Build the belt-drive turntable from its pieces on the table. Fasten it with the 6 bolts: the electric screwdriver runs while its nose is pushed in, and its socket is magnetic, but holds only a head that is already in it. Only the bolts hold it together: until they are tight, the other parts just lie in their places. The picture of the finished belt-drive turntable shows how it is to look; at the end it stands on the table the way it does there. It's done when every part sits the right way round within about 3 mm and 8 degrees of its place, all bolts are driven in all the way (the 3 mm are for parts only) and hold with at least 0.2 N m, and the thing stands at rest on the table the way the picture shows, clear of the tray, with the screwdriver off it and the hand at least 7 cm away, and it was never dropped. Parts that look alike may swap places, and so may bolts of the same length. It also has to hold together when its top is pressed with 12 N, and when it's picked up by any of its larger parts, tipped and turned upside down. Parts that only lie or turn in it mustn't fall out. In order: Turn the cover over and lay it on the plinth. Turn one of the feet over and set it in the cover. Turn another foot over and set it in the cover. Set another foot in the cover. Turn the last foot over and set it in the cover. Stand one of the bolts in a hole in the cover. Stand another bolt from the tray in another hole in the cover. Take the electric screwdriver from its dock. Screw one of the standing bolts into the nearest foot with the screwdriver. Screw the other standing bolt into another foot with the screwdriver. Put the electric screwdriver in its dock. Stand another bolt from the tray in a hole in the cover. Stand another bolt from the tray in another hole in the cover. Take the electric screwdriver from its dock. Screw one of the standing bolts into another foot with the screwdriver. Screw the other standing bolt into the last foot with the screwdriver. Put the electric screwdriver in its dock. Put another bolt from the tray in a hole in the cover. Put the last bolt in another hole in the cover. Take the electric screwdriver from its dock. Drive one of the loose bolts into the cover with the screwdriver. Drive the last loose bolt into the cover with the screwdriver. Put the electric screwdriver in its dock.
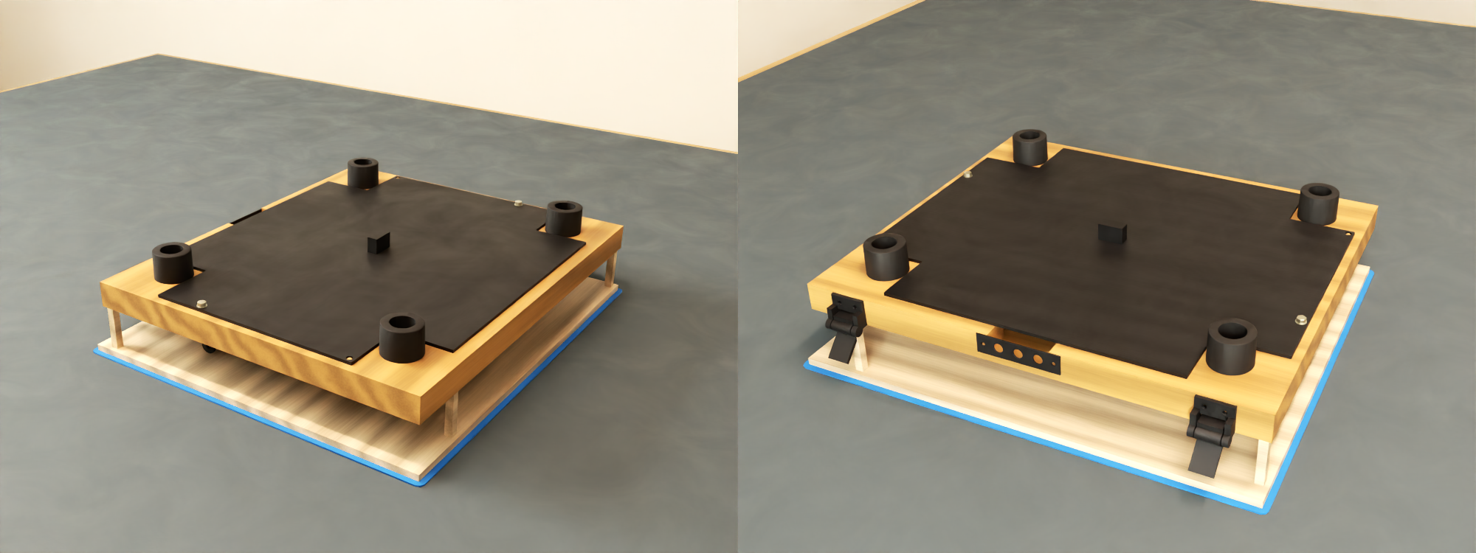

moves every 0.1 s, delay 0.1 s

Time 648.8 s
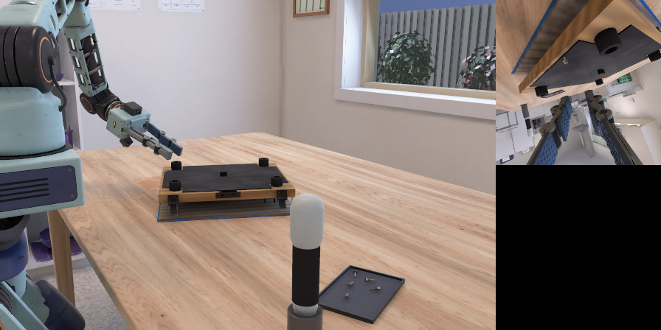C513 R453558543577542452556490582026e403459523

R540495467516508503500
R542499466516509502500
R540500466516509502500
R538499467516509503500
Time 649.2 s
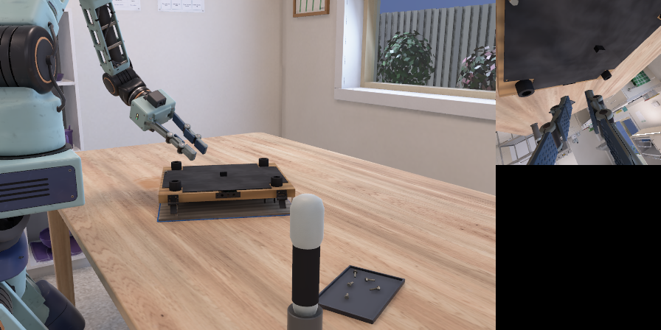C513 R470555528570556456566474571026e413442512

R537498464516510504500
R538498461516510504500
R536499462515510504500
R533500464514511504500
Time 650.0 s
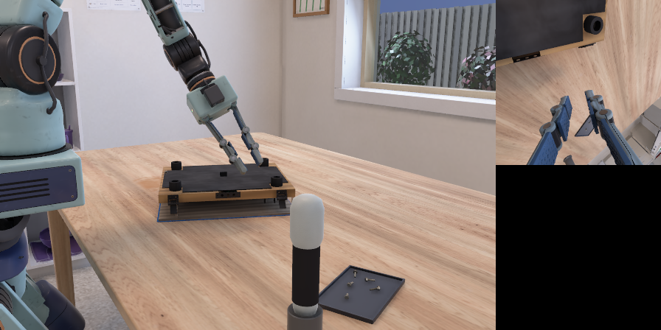C513 R502555496550581468586458529026e431425487

R527500459513513505500
R527499456512513505500
R526500455511513506500
R525501456511514506500
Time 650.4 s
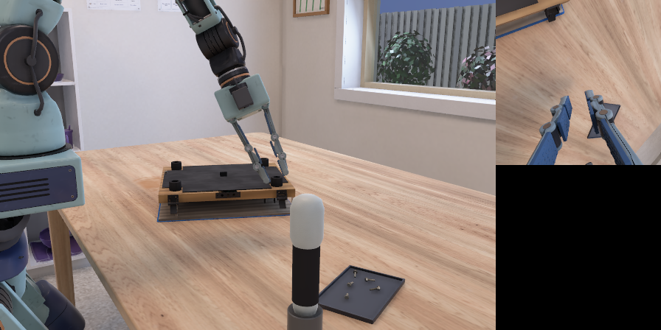C513 R514556477538589476592462503026e441422473

R524501454511514506500
R522500452510514507500
R522502451510514507500
R522506451509515507500
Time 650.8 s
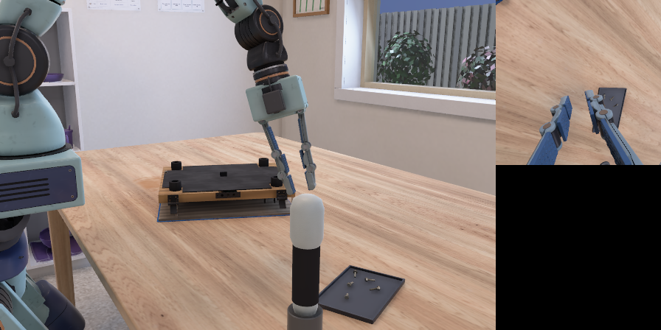C513 R525556457524596484594473478026e452423456

R520511452508515508500
R519515455508514508500
R517520461506512506500
R513524467505510505500
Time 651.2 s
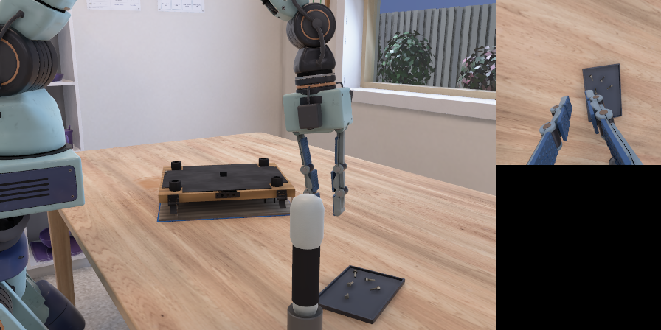C513 R534560437509599493589489455026e464430441

R510529474503508504500
R508533479502506503500
R506531488501504502500
R504526493
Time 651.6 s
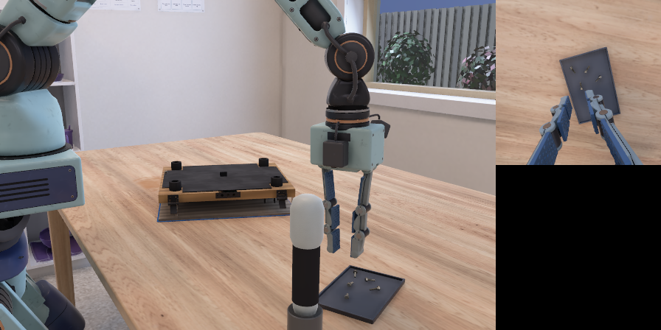C513 R539573424501600499582498444026e476442432

R501519497
R499513499500500500500
R499507501
R500503501
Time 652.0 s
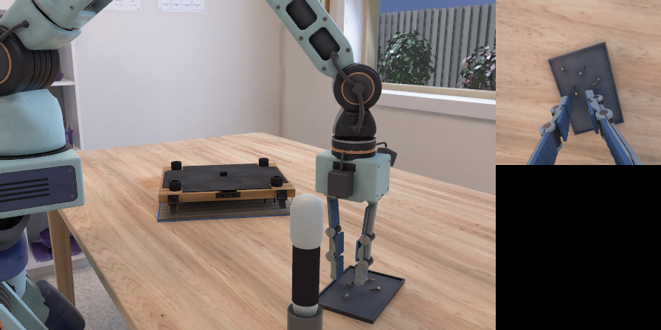C513 R540582422500600499582499442026e480448430

hold
hold
hold
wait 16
R500500500500500500485
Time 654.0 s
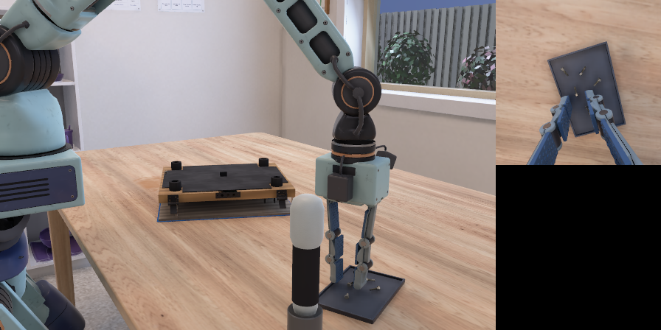C513 R540582423500600499582499442026e481448430

R500500501
R500501502
R500502502
hold
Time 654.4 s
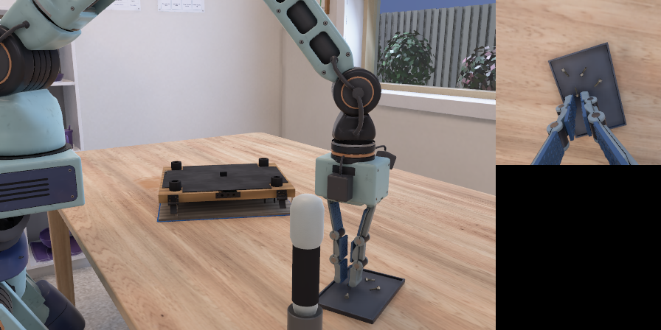C513 R540583423500600499582499442011e481448430

R500502500
R500504500
R500504500
R499503499
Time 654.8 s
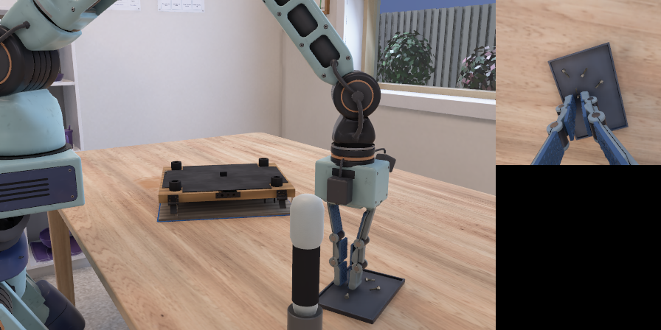C513 R540584423500600499582499442011e481449430

hold
R500501500
R501502500
hold
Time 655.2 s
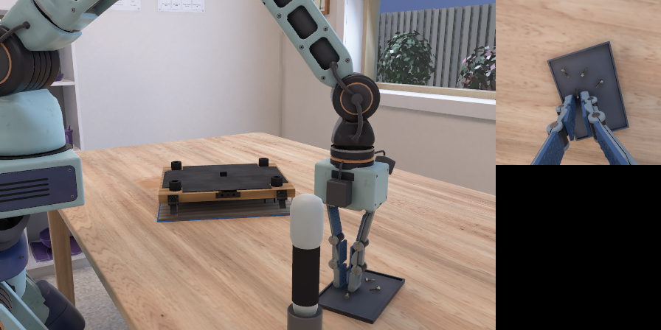C513 R540585423500600499582499442011e481450430

R500502500
hold
R500500500
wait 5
R500500500500500500494
R500500500500500500494
R500500500500500500494
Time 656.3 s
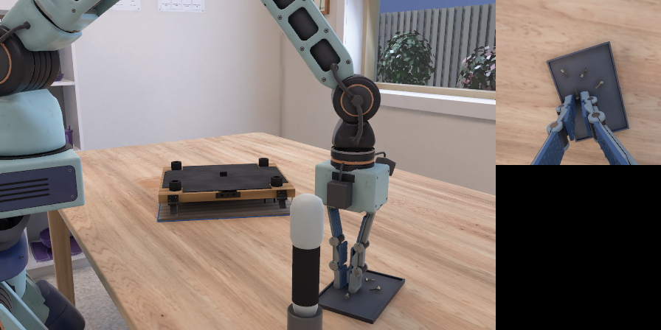C513 R540585423500600499582499442011e482450430

hold
hold
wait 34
R500497501
R499491502501501500500
